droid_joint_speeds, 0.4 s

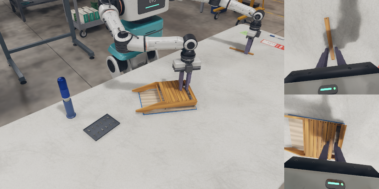R joints 77 21 -79 73 -104 93 -99, 546 -115 78, 1 0 -100, 50 87 0, 22. L joints 68 61 -76 43 -93 79 -4, 479 615 13, 0 -1 -100, -25 97 -1, 29. Torso joints 325. Base. Camera 1158 -874 809, -61 48 -63, 62 78 0

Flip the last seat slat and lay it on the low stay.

[0.00, 0.00, 0.00, 0.00, 0.00, 0.00, 0.00, 0.83, 0.00, 0.00, 0.00, 0.00, 0.00, 0.00, 0.00, 0.82, 0.000, 0.000, 0.000, 0.000]
